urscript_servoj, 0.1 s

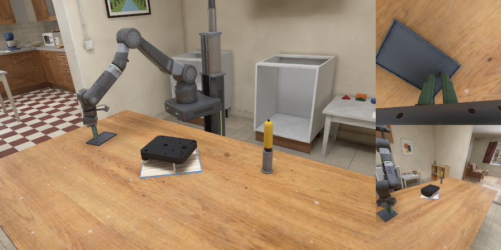R joints -10 61 66 0 54 -153, 673 43 45, 0 0 -100, 30 95 0, 11. Torso joints 449. Base. Camera 876 1428 630, -45 -80 -40, -85 52 -8
servoj([-0.1779, 1.0593, 1.1478, -0.0071, 0.9384, -2.6628])
rq_move(229)
set_torso([0.449])
set_base([0.000, 0.000, 0.0000])

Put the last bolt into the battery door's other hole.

servoj([-0.1748, 1.0979, 1.1160, -0.0073, 0.9319, -2.6775])
